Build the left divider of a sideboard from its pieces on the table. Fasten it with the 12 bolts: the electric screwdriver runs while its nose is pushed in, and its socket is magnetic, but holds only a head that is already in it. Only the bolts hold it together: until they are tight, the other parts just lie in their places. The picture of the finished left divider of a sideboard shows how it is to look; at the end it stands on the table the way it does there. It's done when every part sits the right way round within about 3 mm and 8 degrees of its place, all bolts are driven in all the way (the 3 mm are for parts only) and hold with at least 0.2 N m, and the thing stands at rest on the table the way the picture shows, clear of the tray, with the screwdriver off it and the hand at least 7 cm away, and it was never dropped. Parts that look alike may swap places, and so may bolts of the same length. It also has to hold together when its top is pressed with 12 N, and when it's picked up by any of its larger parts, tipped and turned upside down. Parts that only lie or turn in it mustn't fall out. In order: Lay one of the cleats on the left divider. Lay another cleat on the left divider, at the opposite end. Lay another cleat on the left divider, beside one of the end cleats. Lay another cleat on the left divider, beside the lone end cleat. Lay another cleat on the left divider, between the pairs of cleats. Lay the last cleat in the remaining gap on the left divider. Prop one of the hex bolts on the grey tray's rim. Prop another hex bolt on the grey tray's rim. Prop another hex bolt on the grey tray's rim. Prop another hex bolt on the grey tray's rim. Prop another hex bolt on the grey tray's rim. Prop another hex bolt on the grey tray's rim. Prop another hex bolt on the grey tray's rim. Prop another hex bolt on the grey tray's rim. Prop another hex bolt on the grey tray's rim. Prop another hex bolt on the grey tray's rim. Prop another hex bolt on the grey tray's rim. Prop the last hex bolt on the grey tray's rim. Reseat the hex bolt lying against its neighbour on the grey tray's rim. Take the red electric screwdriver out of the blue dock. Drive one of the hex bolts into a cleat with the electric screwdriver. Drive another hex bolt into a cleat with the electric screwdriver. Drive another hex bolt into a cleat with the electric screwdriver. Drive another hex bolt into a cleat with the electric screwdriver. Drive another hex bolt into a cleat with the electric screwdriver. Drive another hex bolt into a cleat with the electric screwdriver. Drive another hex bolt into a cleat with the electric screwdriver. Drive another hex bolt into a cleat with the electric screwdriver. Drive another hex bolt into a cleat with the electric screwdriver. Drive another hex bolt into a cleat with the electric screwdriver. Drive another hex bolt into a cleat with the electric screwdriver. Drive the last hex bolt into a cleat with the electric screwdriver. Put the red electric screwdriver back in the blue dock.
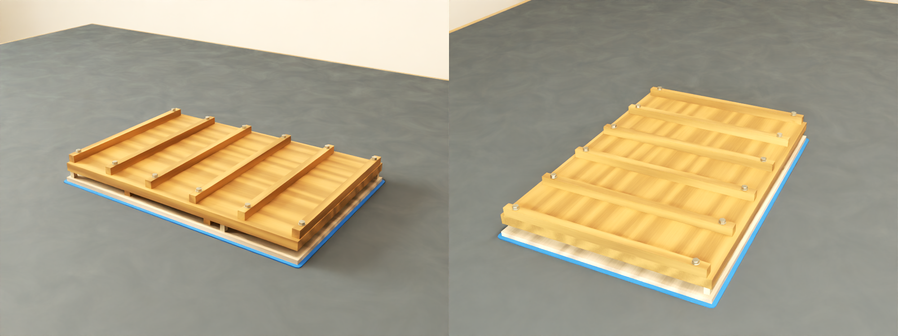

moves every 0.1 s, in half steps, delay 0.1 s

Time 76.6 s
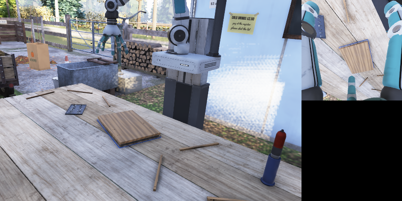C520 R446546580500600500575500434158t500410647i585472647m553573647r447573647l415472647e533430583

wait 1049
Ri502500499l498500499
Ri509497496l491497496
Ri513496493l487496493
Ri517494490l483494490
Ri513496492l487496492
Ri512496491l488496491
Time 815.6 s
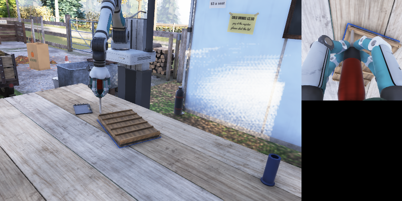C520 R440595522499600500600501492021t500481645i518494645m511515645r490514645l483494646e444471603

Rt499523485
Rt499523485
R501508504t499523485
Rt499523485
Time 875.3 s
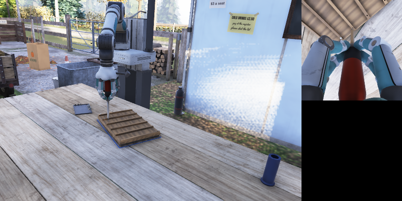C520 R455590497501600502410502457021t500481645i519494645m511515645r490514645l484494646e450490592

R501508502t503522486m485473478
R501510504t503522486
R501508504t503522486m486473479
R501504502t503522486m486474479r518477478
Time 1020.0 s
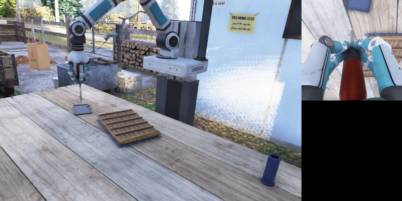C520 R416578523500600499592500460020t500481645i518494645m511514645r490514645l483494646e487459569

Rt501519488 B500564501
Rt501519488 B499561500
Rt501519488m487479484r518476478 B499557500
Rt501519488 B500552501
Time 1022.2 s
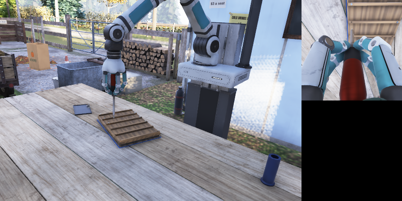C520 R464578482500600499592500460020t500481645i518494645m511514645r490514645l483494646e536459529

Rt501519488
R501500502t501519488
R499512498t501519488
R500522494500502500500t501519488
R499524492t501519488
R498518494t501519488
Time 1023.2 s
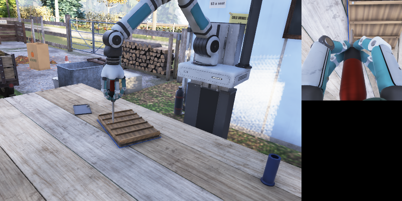C520 R464584480500600499591500459020t500481645i518494645m511514645r490514645l483494646e533461527

Rt501519488
Rt501519488
Rt501519488
Rt501519488
Rt501519488
Rt501519488
Rt501519488
Rt501519488
Rt501519488
Rt501519488
R500504506t501519488
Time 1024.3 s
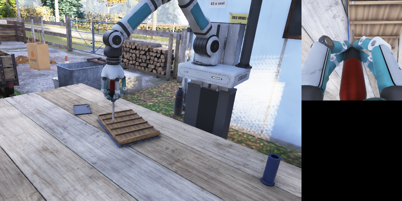C520 R464584480500600499591500459020t500481645i518494645m511514645r490514645l483494646e533461527

R498514511t501519488
R496516514t501519488
R496512512t501519488
R497506510498500501500t501519488
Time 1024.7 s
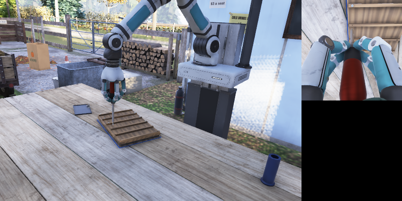C520 R463587482500600499591500459020t500481645i518494645m511514645r490514645l483494646e532462527

R500502506t501519488
R499500504t501519488
R499500504t501519488
R501500504t501519488
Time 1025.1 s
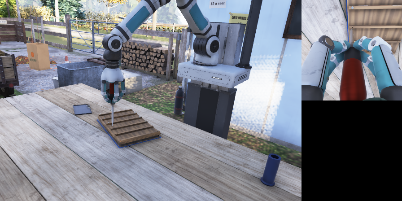C520 R462588483500600498591500459020t500481645i518494645m511514645r490514645l483494646e531463527

Rt501519488
Rt501519488
Rt501519488
Rt501519488
Rt501519488
Rt501519488
Rt501519488
Rt501519488
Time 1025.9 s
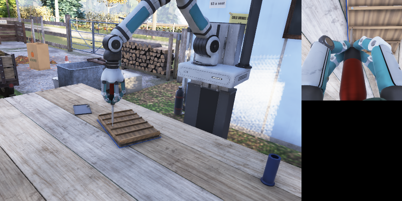C520 R462588484500600498591500459020t500481645i518494645m511514645r490514645l483494646e531463527

Rt501519488
Rt501519488
Rt501519488
Rt501519488
Rt501519488
Rt501519488
Rt501519488
Rt501519488
R501498502t501519488
R501502502t501519488
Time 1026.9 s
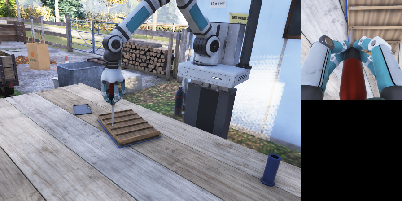C520 R462588484500600498591500459020t500481645i518494645m511514645r490514645l483494646e531463527

R501506502t501519488
R501510502t501519488
R503512503t501519488
R503510503t501519488r518477478
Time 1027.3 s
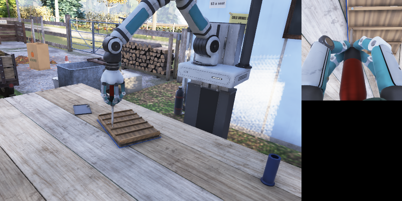C520 R462591484500600498591500459020t500481645i518494645m511514645r490514645l483494646e530464527

R503510503t501519488
Rt501519488
R501500502t501519488i471512477
Rt501519488
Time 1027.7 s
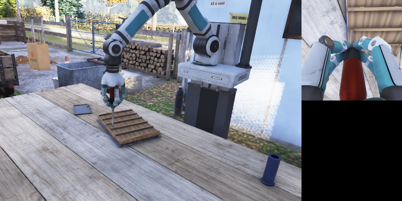C520 R463593484500600498591500459020t500481645i518494645m511514645r490514645l483494646e529465526

Rt501519488
Rt501519488
Rt501519488
R501498502t501519488
R500500500t501519488
R500504500t501519488
R501508502t501519488
R501508502t501519488
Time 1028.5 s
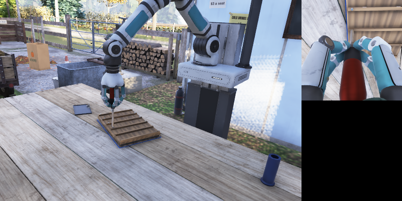C520 R463594484500600498591500459020t500481645i518494645m511514645r490514645l483494646e529465526

R501508502t501519488
Rt501519488
R501506502t501519488
Rt501519488
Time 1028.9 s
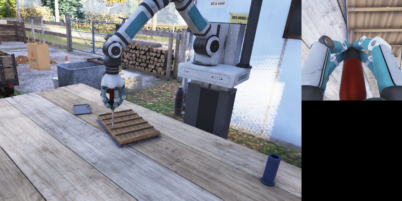C520 R462595484500600498591499459020t500481645i518494645m511514645r490514645l483494646e528466526

R501506504t501519488r518476478
Rt501519488
R503508503t501519488
Rt501519488
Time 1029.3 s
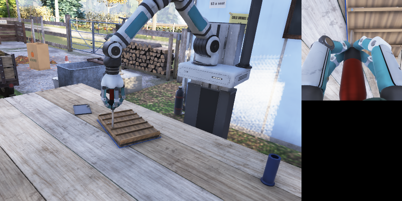C520 R462595484500600498591499459020t500481645i518494645m511514645r490514645l483494646e528466526

R503506501t501519488
Rt501519488
Rt501519488
Rt501519488
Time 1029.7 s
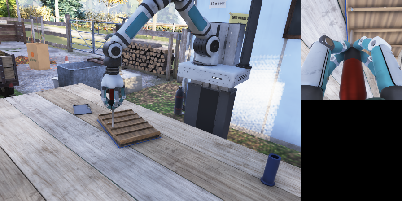C520 R463595484500600498591500459020t500481645i518494645m511514645r490514645l483494646e528466526

Rt501519488
R503508501t501519488
Rt501519488
Rt501519488
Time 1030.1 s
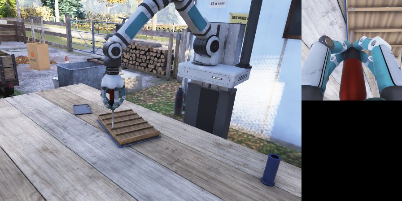C520 R463595484500600499591500459020t500481645i518494645m511514645r490514645l483494646e528466525

Rt501519488
R501506504t501519488
R501508504t501519488
R501508502t501519488
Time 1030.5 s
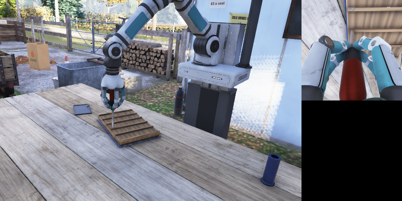C520 R463595484500600499591500459020t500481645i518494645m511514645r490514645l483494646e528466525

Rt501519488
R503508501t501519488
Rt501519488
Rt501519488l526507483
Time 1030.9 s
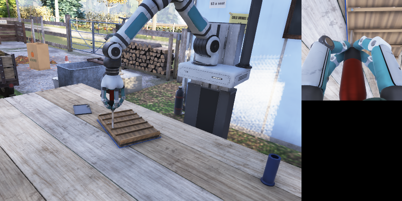C520 R462596484500600499591499459020t500481645i518494645m511514645r490514645l483494646e528467525

Rt501519488
R501508504t501519488
Rt501519488
Rt501519488
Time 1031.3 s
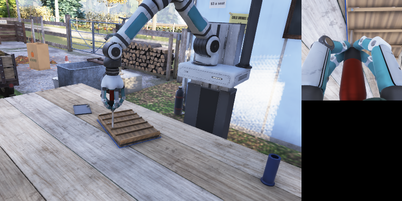C520 R462596484500600499591500460020t500481645i518494645m511514645r490514645l484494646e528467525

Rt501519488
R503508501t501519488
R503510503t501519488
Rt501519488
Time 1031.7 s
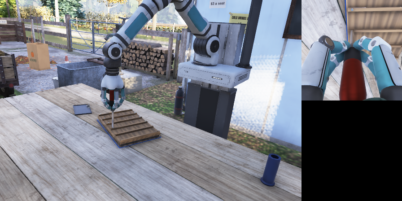C520 R462596484500600499591499459020t500481645i518494645m511514645r490514645l484494646e528467525

R501510504t501519488
Rt501519488
Rt501519488
R503510503t501519488
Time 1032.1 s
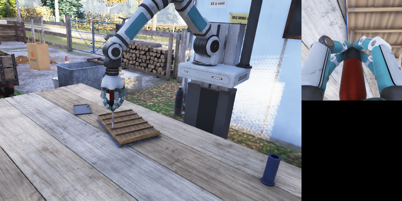C520 R462596484500600498591499459020t500481645i518494645m511514645r490514645l484494646e528467525

Rt501519488
Rt501519488
R501510504t501519488
Rt501519488
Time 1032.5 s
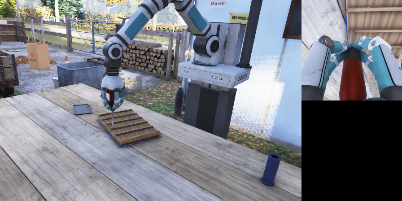C520 R463596484500600498591500459020t500481645i518494645m511514645r490514645l484494646e528467525

Rt502519488
Rt502519488
Rt502519488
Rt502519488
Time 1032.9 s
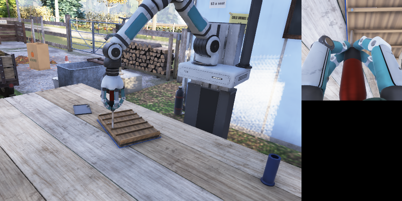C520 R462596484500600498591499459020t500481645i518494645m511514645r490514645l484494646e528467525

Rt502519488l525507483
Rt502519488
Rt502519488
Rt502519488
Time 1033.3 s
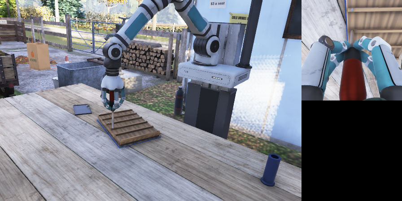C520 R462597484500600498591499459020t500481645i518494645m511514645r490514645l484494646e528467525

Rt502519488
Rt502519488
Rt502519488
Rt502519488
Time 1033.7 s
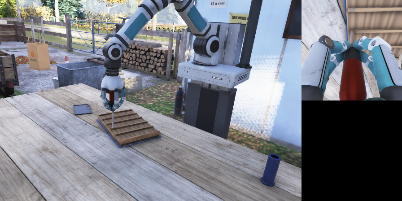C520 R462597484500600498591499459020t500481645i518494645m511514645r490514645l483494646e528467525

Rt502519488i472514477m484480484r515475478l526504483
Rt502519488i473519477m480484484r511472478l527498483
Rt502519488i474520477m479485485r510472479l527496483
Rt502519489m482483485l527499483
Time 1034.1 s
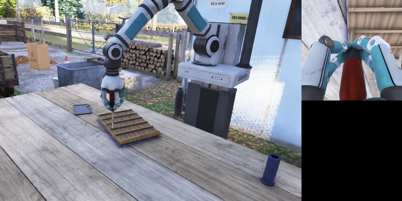C520 R462597484500600498592500460020t500482645i517492645m513512645r493516645l483498646e528467525

Rt502519488
Rt502519488i471515476m485481484l527503482
Rt502519488
Rt502519489m486481485
